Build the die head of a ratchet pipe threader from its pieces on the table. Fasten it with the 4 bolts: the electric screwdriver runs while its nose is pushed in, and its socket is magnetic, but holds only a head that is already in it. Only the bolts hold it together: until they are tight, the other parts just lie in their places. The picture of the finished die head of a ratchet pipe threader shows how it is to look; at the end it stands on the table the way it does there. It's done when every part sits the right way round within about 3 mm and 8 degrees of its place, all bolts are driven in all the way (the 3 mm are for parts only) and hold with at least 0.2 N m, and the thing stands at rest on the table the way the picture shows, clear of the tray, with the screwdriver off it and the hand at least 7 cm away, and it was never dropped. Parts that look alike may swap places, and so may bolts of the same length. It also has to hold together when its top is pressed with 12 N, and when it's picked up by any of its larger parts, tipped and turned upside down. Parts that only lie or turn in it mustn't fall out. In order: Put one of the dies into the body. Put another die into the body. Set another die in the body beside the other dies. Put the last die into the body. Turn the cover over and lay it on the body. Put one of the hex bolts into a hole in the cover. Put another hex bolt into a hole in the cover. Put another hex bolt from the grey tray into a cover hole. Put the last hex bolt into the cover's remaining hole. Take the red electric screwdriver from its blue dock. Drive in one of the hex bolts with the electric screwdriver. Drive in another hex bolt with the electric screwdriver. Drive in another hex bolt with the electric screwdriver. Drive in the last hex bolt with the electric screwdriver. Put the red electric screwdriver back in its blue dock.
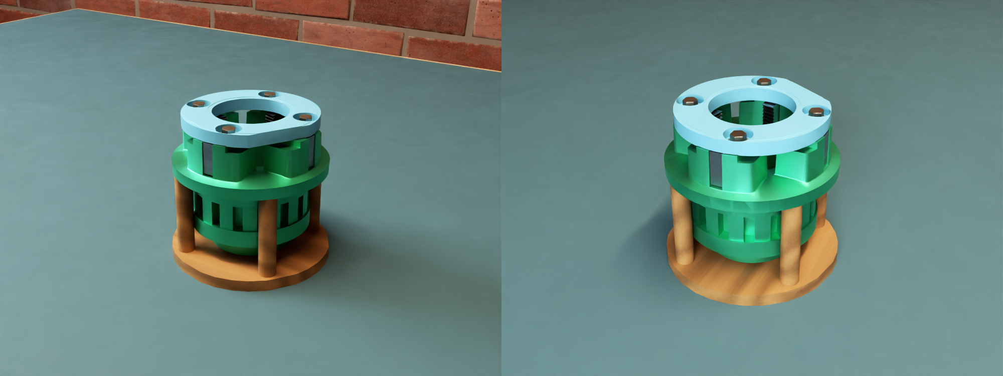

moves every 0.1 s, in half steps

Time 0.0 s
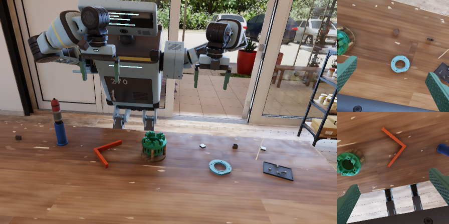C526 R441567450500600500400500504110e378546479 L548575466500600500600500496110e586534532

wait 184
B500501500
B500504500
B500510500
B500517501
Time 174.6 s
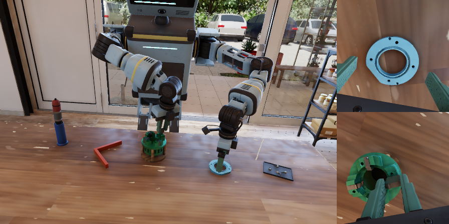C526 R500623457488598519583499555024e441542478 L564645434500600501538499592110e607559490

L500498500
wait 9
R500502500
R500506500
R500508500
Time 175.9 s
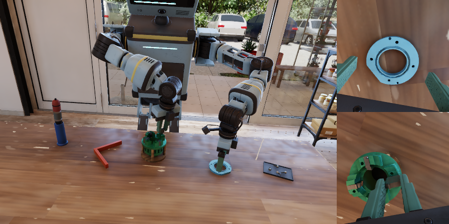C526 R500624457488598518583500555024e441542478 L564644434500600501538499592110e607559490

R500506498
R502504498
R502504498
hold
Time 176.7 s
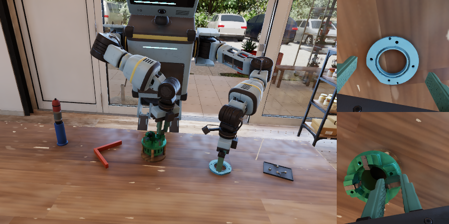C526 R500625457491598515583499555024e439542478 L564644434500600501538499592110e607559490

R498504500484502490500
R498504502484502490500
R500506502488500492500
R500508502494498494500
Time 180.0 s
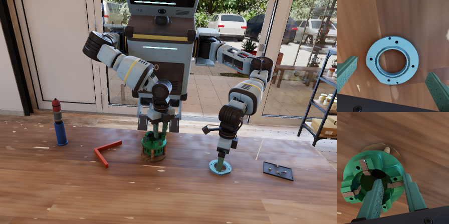C526 R499630457500600502583499555032e432541477 L564644434500600501538499592110e607559490

hold
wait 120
L500502500
R500498500 L500506500
R502486500 L498516500
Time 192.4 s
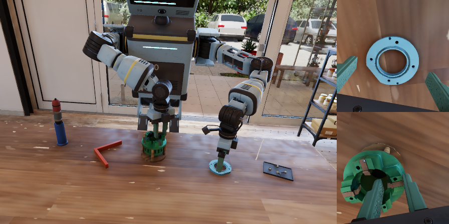C526 R499630457500600501583499555032e433541477 L564645434500600501538499592110e607559490

R502470502 L498526500
R502458502 L500530500
R502456500 L500528500
R502466500 L500518500
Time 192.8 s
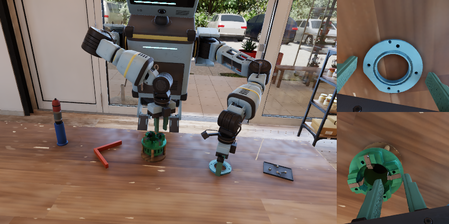C526 R499622457500600501583499555032e431536478 L564651434500600501538499592110e605563489

R500482500 L500510500
R500492500
R500498500
hold
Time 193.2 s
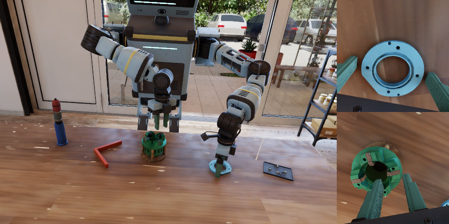C526 R499619457500600501583499555032e431535478 L564652434500600501538499592110e605563489

L500500500500498500460
L500500500500498500460
L500500500500500500460
L500500500500500500490
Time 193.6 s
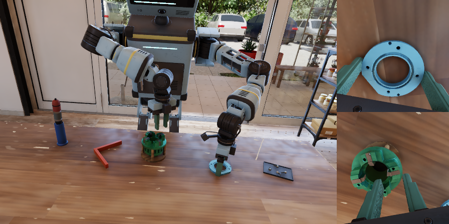C526 R499620457500600501583499555032e431535478 L564652434500600501538499593093e605563489

L500500500500500500490
L500500500500500500490
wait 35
L500498500
R500500500500502500505 L500494500
R500500500500500498500 L500480500
R500498500500496496504 L498462500500502502500
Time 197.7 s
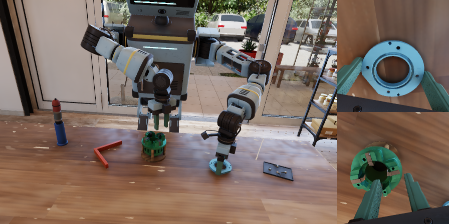C526 R499620457501600501583498556040e431535478 L564649434500600501538499593093e605563489

R500494502498490488500 L492448504500506506500
R502490504498482476510 L484442510500512514500e522472512
R504484506494472462500 L468442516498524526500
R506480506491464452510 L454446523496536538500
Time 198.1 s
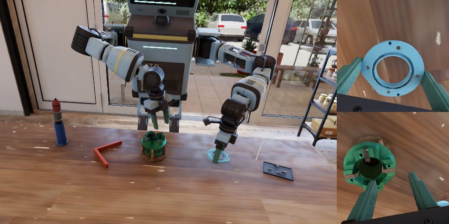C526 R500617458522598500571484568057e421536478 L559638436486599500550507587093e610558493

R506478508487462448500 L446452531493542546500
R506476508483462446510 L442450533487546550500
R506474508479464448500 L438450533483546552500
R504472506475464446510 L436450533479544554500
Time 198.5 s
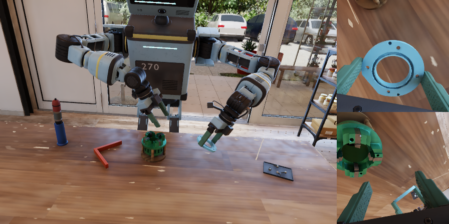C526 R501611459558582498540473588077e401545483 L546627443452587501568536564093e618560500

R504470508473466446500 L438448533475542554500
R502470508471470446510 L442448535471538554500
R502470508467474448500 L444448535467534554500e520524530
R502470508465478448500 L444448535465532552500
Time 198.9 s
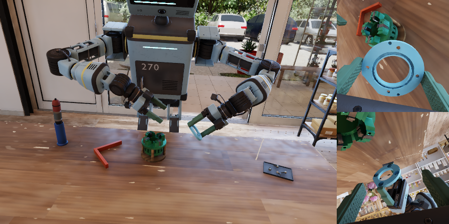C526 R502605461585553498512486598090e386562491 L533616450422563502560573533093e623565508

R502470508463482448510 L444446533463528550500
R500468506463486450500 L446448531461524550500
R500470506463488452508 L448448531459520552500
R504472506463490454500 L448446533457516554500
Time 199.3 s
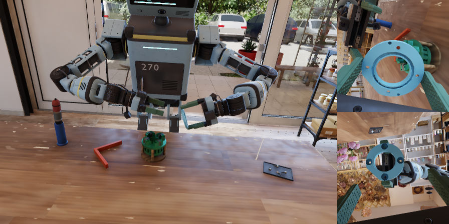C526 R501598462598519497501512599108e381585504 L521605457405531503531595500093e624574513

R512476506468494460500 L452448531457512552500e484570528
R520484504480498472500 L460454528462508544500e476578528
R522490504490500484500 L472466520472504534500e476570526
R516498502496500492500 L482482512484502520500
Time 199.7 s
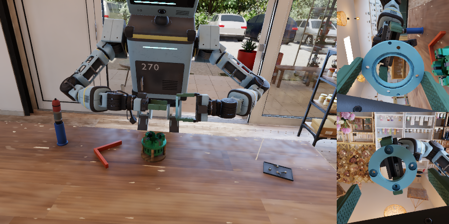C526 R505595463600501496503525597108e388600511 L513596462400503503502597475093e620589518

R508498500 L492490506e488524508
L496496502498500502500
hold
L500498500500500502500
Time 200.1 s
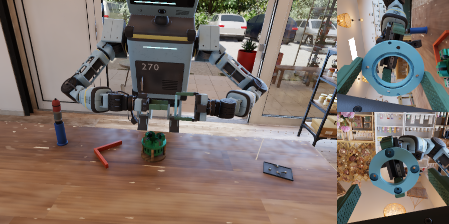C526 R505595463600500497503525597108e389601511 L513595463400502504501596473093e618592519

L500498500
hold
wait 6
R502500502
R504500502
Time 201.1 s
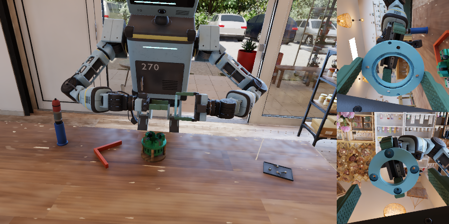C526 R505595463600500497503525597108e389601511 L513595463400501504500596473093e618592519

R510500500
R516502500
R524502502
R530502502498500498500
